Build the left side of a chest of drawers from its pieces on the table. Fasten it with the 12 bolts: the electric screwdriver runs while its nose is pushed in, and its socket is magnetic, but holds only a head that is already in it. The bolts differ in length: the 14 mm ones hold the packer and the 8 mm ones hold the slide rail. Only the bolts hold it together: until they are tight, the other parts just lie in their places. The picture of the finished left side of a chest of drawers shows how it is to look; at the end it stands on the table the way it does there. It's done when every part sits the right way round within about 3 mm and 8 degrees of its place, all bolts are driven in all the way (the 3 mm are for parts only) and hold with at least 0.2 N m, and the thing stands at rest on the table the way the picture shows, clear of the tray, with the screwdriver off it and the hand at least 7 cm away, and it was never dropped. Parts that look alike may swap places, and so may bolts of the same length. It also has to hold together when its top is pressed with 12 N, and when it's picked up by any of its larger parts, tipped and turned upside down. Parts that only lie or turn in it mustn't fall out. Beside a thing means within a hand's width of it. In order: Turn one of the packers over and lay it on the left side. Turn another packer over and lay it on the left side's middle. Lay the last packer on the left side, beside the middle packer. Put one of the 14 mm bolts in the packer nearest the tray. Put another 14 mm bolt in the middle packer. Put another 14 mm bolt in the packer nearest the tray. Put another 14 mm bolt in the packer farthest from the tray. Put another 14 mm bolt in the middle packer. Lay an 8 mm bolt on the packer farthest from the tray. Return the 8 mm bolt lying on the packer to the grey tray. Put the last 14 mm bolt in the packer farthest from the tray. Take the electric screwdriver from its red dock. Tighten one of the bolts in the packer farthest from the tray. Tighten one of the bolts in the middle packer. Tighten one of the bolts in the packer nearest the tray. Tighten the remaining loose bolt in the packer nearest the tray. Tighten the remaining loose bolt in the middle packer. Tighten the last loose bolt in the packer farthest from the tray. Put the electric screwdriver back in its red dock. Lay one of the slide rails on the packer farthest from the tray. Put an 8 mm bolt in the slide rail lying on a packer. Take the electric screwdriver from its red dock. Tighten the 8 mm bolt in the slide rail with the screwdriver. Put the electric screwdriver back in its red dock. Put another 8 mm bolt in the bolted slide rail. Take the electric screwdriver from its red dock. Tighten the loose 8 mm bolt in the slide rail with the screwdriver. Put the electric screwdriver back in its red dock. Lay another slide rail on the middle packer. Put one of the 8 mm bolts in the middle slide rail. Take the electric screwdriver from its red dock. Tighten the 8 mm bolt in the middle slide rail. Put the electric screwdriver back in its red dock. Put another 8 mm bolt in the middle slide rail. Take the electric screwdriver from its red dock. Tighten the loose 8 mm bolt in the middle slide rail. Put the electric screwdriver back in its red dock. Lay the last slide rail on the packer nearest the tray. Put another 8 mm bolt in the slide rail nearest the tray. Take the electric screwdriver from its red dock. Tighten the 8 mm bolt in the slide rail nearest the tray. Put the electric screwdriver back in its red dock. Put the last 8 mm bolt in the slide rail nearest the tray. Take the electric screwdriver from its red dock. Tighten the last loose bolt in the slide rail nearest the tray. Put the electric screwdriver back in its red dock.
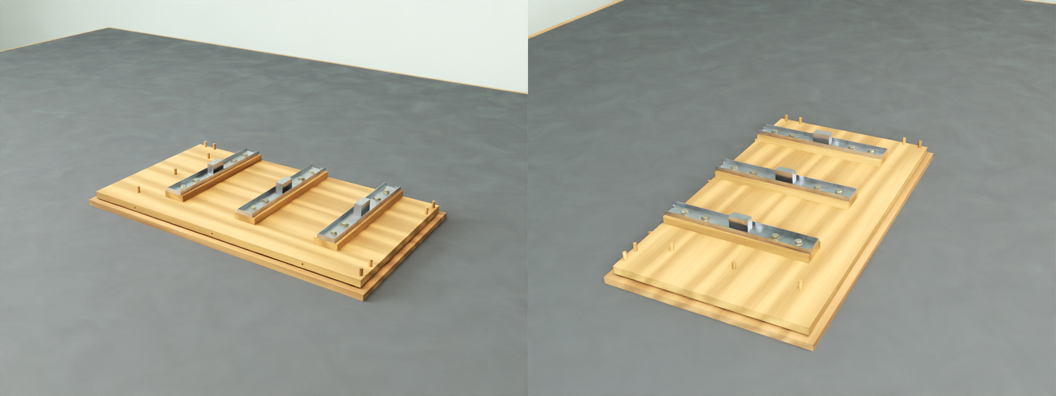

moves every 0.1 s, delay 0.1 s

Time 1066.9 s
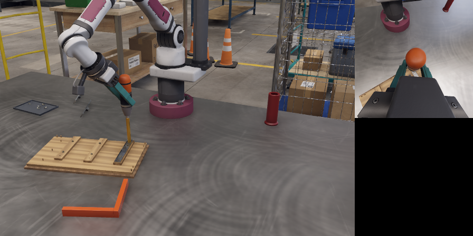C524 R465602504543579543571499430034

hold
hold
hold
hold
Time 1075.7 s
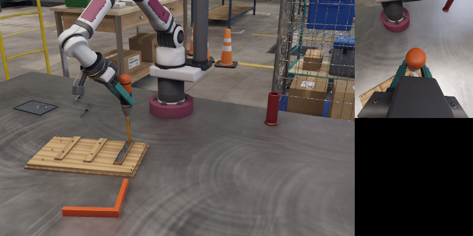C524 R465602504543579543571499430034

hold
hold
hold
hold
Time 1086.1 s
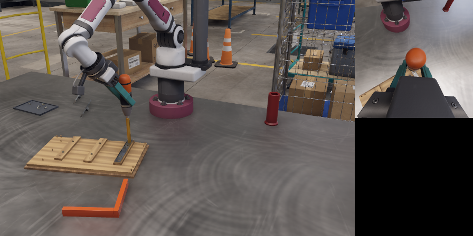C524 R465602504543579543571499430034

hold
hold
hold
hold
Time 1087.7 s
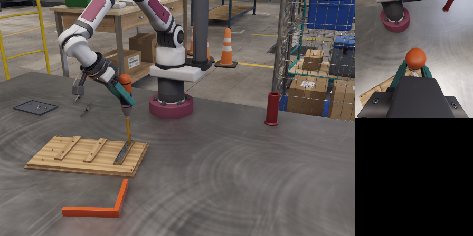C524 R465602504543579543571499430034

hold
hold
hold
hold
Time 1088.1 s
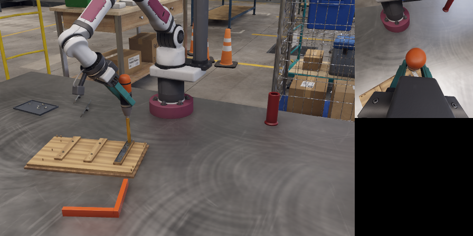C524 R465602504543579543571499430034

hold
hold
hold
hold
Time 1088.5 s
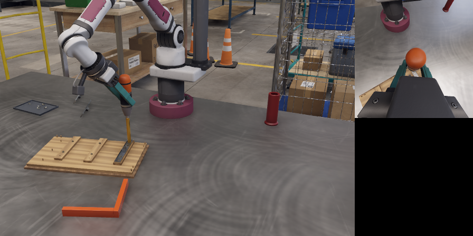C524 R465602504543579543571499430034

hold
hold
hold
hold
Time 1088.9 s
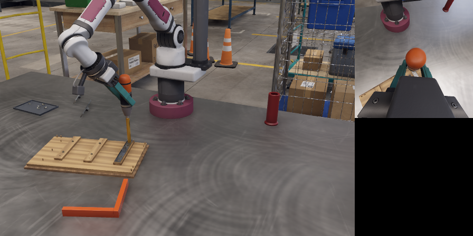C524 R465602504543579543571499430034

hold
hold
hold
hold
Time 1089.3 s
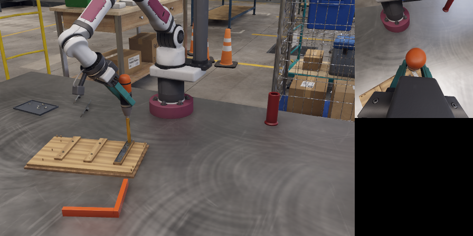C524 R465602504543579543571499430034

hold
hold
hold
hold
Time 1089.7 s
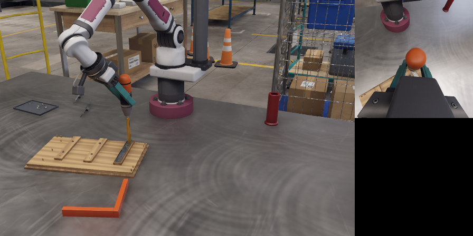C524 R465602504543579543571499430034

hold
hold
hold
hold
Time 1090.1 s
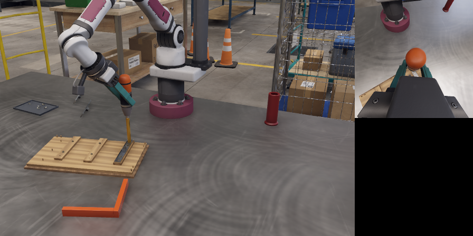C524 R465602504543579543571499430034

hold
hold
hold
hold
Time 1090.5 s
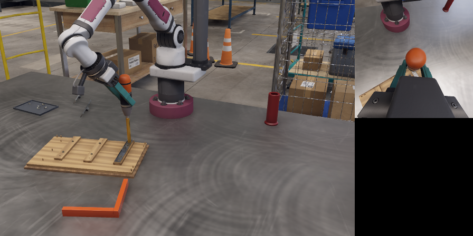C524 R465602504543579543571499430034

hold
hold
hold
hold
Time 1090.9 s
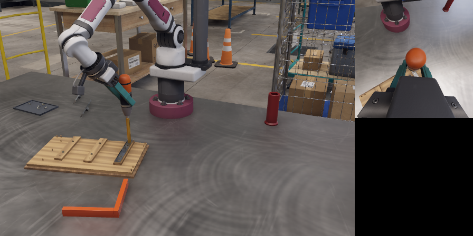C524 R465602504543579543571499430034

hold
hold
hold
hold
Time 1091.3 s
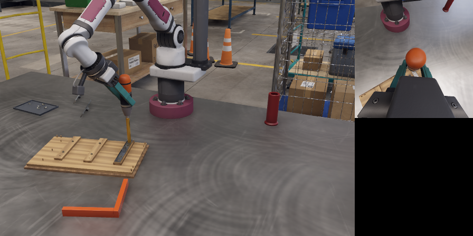C524 R465602504543579543571499430034

hold
hold
hold
hold
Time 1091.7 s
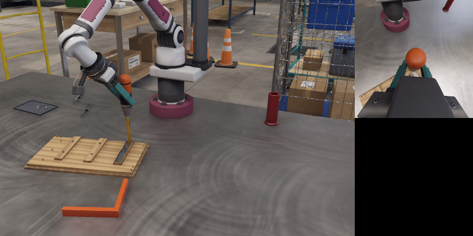C524 R465602504543579543571499430034

hold
hold
hold
hold
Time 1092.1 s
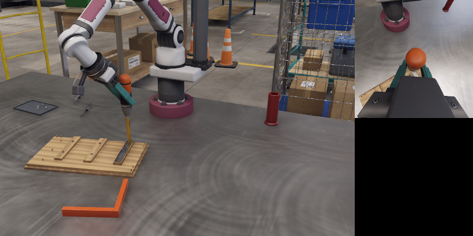C524 R465602504543579543571499430034

hold
hold
hold
hold
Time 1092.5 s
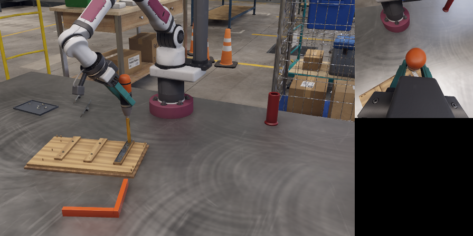C524 R465602504543579543571499430034

hold
hold
hold
hold
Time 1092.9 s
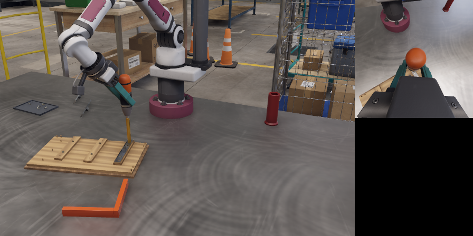C524 R465602504543579543571499430034

hold
hold
hold
hold
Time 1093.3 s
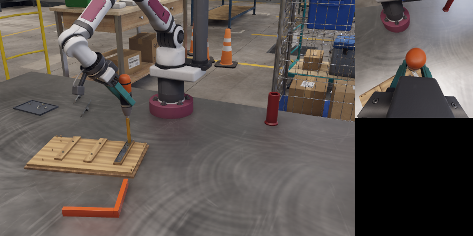C524 R465602504543579543571499430034

hold
hold
hold
hold
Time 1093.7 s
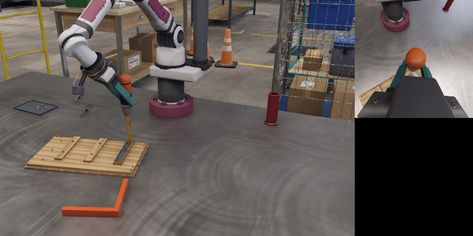C524 R465602504543579543571499430034

hold
hold
hold
hold
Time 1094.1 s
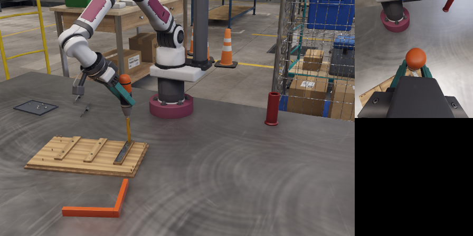C524 R465602504543579543571499430034

hold
hold
hold
hold
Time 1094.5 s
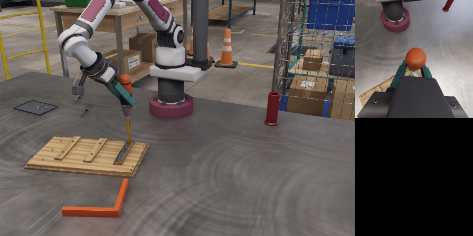C524 R465602504543579543571499430034

hold
hold
hold
hold
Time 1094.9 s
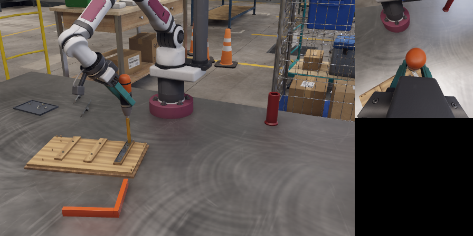C524 R465602504543579543571499430034

hold
hold
hold
hold
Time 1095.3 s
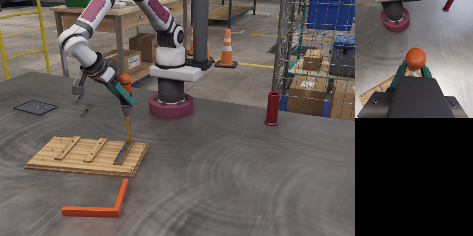C524 R465602504543579543571499430034

hold
hold
hold
hold
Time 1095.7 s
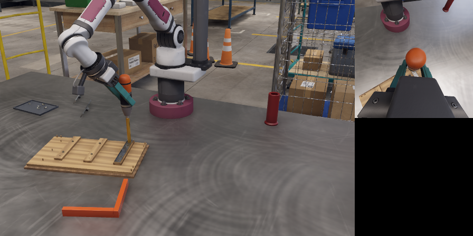C524 R465602504543579543571499430034

hold
hold
hold
hold
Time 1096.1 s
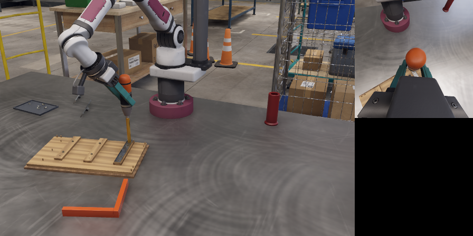C524 R465602504543579543571499430034

hold
hold
hold
hold
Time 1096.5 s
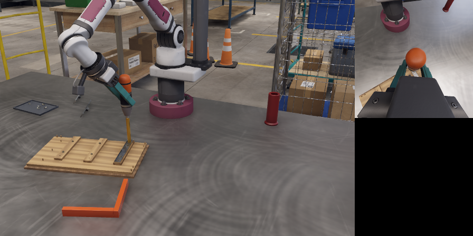C524 R465602504543579543571499430034

hold
hold
hold
hold
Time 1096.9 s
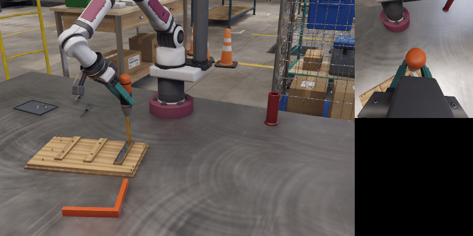C524 R465602504543579543571499430034

hold
hold
hold
hold
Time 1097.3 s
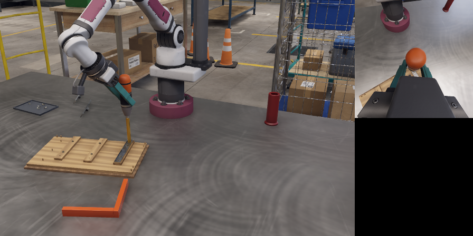C524 R465602504543579543571499430034

hold
hold
hold
hold
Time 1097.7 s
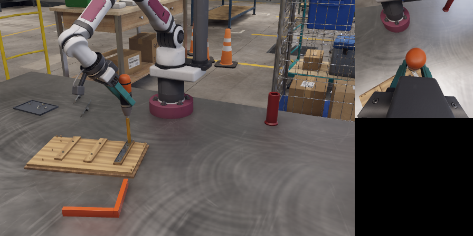C524 R465602504543579543571499430034

hold
hold
hold
hold
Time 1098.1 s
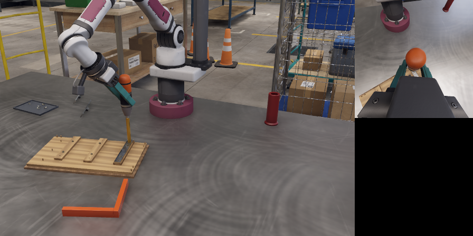C524 R465602504543579543571499430034

hold
hold
hold
hold
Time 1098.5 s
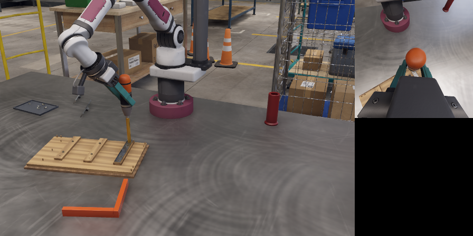C524 R465602504543579543571499430034

hold
hold
hold
hold
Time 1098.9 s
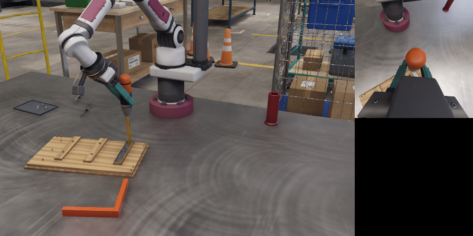C524 R465602504543579543571499430034

hold
hold
hold
hold
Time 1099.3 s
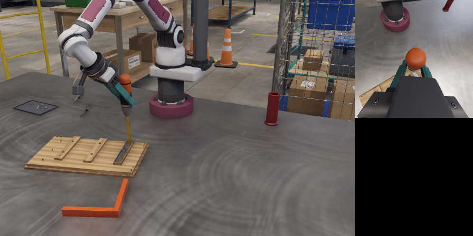C524 R465602504543579543571499430034

hold
hold
hold
hold
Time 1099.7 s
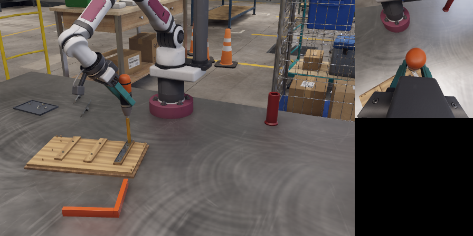C524 R465602504543579543571499430034

hold
hold
hold
hold
